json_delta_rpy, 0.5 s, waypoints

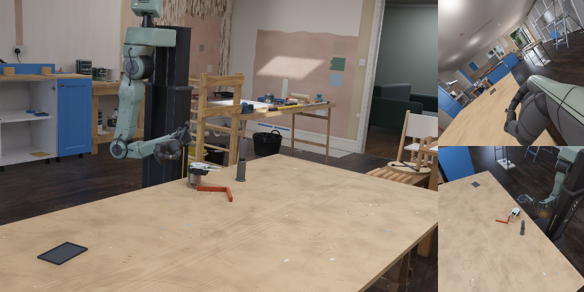R 221 371 115, 48 83 -28, 87 -50 0, 0, tips 22 47 128, 25 64 131, 9 54 76, -14 52 67. Base. Camera 1588 1709 615, -76 -61 -22, -63 77 7

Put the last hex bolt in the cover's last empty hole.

{"arm": {"position": {"x": 0.7, "y": 0.0, "z": -0.2}, "thumb": {"thumb_x": 0.4, "thumb_y": 5.8, "thumb_z": -2.8}, "index": {"index_x": 1.0, "index_y": -5.6, "index_z": -3.1}, "middle": {"middle_x": 0.0, "middle_y": -0.2, "middle_z": 0.2}, "ring": {"ring_x": 0.5, "ring_y": -0.2, "ring_z": 0.3}}, "base": {"forward": -86.6, "left": 0.0, "turn_left": 0.1}}
